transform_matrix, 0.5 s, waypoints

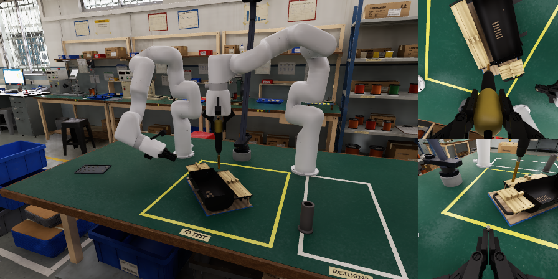R 295 -269 84, -28 85 -45, 95 32 0, 2. L 311 -19 261, -1 0 -100, 34 -94 -1, 35. Camera 1280 342 530, -88 -37 -30, -38 92 -2
right matrix: -0.145 0.949 -0.281 0.295 0.427 0.316 0.847 -0.269 0.893 0.003 -0.451 0.084; gripper: 0.002
left matrix: 0.941 0.340 -0.007 0.311 0.340 -0.941 0.004 -0.019 -0.006 -0.006 -1.000 0.261; gripper: 0.035

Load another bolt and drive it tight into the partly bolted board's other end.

right matrix: -0.134 0.948 -0.287 0.288 0.401 0.317 0.859 -0.244 0.906 0.000 -0.423 0.086; gripper: 0.000
left matrix: 0.941 0.340 -0.007 0.311 0.340 -0.941 0.003 -0.019 -0.006 -0.006 -1.000 0.262; gripper: 0.000
